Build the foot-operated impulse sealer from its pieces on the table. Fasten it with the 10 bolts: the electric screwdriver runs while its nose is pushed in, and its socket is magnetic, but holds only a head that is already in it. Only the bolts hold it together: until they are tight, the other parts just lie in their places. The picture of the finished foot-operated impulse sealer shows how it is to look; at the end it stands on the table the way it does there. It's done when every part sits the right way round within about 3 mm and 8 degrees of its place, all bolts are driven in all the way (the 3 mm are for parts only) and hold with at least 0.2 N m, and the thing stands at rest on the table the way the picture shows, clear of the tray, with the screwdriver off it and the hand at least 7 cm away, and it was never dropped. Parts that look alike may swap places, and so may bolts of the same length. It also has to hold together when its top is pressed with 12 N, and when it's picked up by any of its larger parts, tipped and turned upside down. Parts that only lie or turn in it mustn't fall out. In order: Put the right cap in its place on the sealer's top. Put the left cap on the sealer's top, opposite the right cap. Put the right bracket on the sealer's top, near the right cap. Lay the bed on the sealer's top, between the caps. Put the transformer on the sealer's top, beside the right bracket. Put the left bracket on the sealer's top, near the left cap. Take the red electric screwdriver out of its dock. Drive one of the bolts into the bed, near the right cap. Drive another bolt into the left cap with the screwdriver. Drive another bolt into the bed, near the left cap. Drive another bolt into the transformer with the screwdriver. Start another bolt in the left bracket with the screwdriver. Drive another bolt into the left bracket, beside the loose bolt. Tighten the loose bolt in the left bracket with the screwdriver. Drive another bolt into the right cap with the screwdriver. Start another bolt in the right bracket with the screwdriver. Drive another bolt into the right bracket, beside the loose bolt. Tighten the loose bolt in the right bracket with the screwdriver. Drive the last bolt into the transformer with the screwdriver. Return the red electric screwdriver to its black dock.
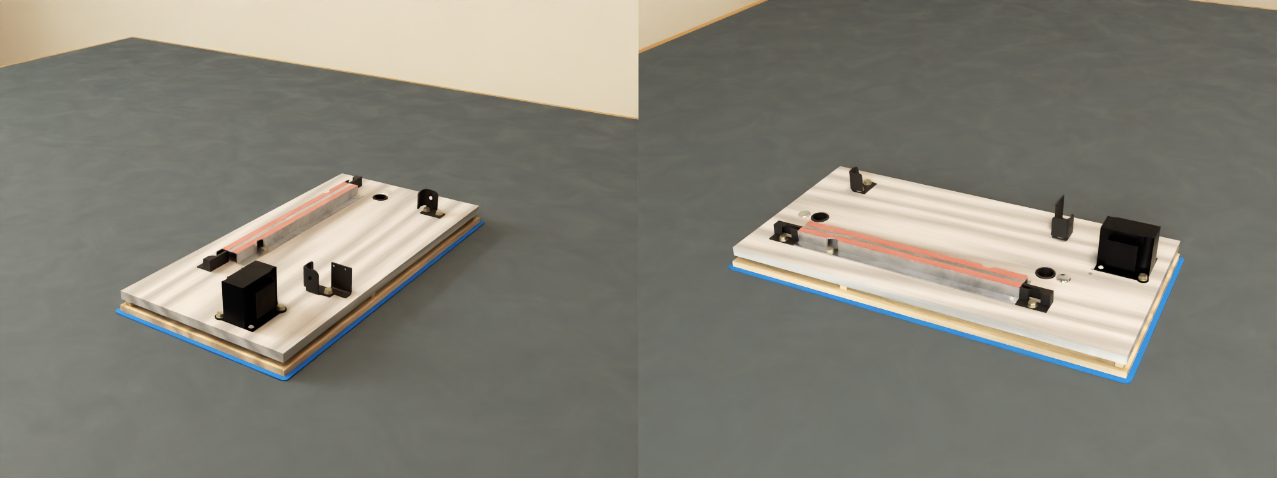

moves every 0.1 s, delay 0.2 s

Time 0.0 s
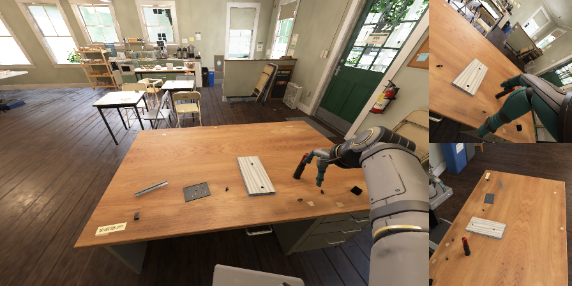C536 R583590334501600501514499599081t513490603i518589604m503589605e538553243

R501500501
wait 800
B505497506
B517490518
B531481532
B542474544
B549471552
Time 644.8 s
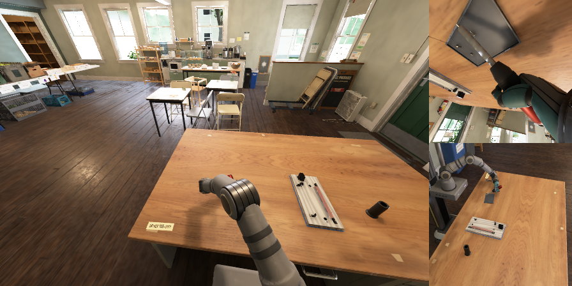C536 R542654376596480520509589544000t530555585i517530560m504529559e520585307

R561468471522520496500
R564470470523521496500
R565472470524521496500
R566475470524522496500
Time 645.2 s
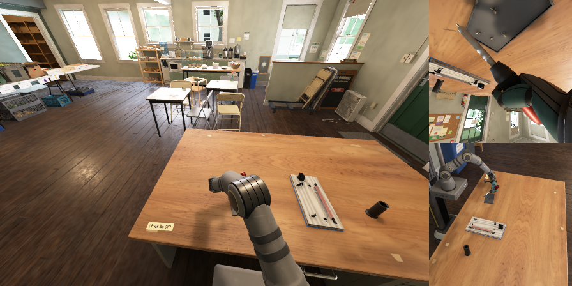C536 R559644368597475496523577560000t530555585i517530560m504529559e525578305

R567478469524522496500
R567480468524522495500m500511487
R568482468524522495500
R569484468525522495500
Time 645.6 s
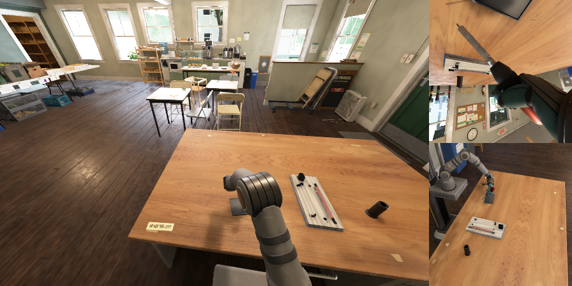C536 R579638358592475469540559570000t530555585i517530560m504529559e530573304

R569485468525522496500
R569486467525522496500
R569488466525522496500
R570489467525522495500m501510487
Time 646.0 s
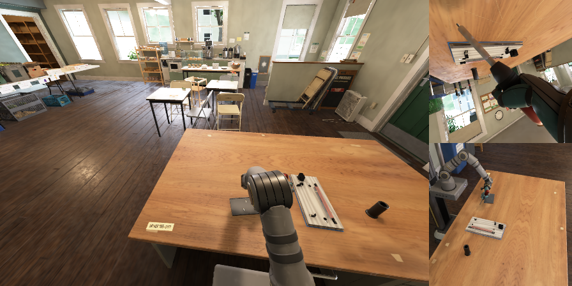C536 R599633348580482443559539571000t530555585i517530560m504529559e536572304

R569492467524521495500
R565495469523520496500
R556502472520517497500
R543511478516513497500
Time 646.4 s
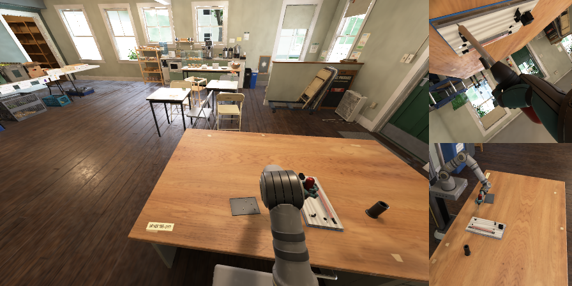C536 R618631337565494424576518563000t531555585i517530560m505529559e544573305

R528518485511509498500
R516520492m499511487e512513508
R507518496
R503514499
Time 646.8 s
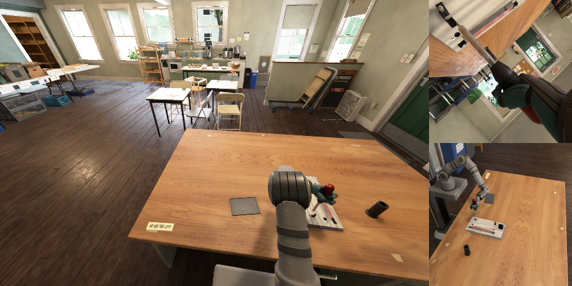C536 R629635331555504417583508555000t531555585i517530560m505529559e549576308

hold
R500504500
hold
Ri501507484
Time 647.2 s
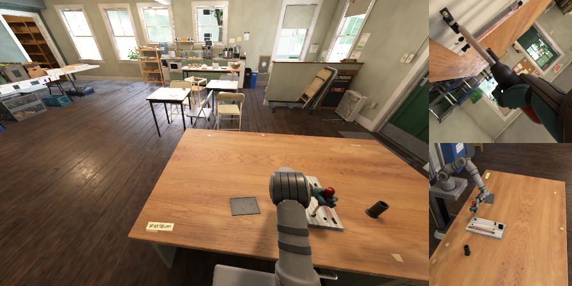C536 R630639331554504416583507555000t531555585i517530560m504529559e550578309

R500500500
hold
hold
hold
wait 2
